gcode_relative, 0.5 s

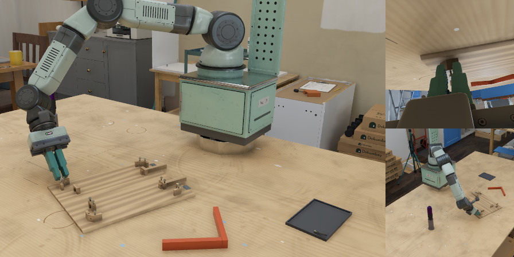R 528 -186 36, 18 66 -73, -96 28 2, 10. Camera 1094 614 485, -78 -53 -33, -57 82 2

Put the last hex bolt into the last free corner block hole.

G91 G1 X-5.9 Y22.0 Z27.1 A-1.2 B0.4 C3.1 S10.2
